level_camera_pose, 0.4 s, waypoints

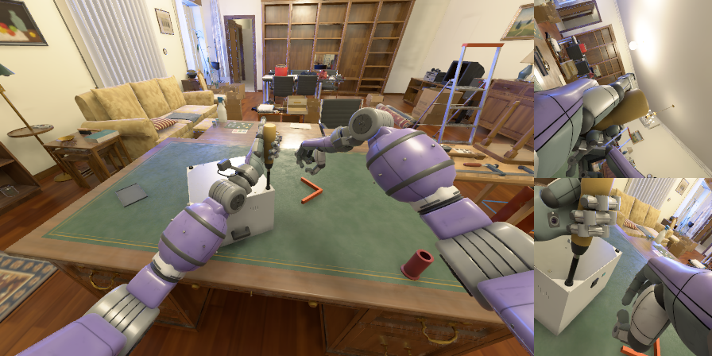R 116 307 466, -21 98 3, -55 -14 82, 2, tips 18 35 106, 18 59 108, 6 43 74, -10 40 66. L 55 192 457, 91 -38 18, 22 6 -97, 0, tips 66 -95 79, 21 -32 76, 5 -28 62, -11 -27 54. Base. Head 7 36. Camera 555, 0 58 81, 100 0 0
R529577367479598503445486582002t500500500i500500500m500500500r500500500 L514548364591462518522506403000t500500500i500500500m500500500r500500500 B500500500 E500500

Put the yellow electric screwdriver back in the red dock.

Rt500501500r500500499 L514549364590461518522505403000t498499501i500500496m500499499r500498497
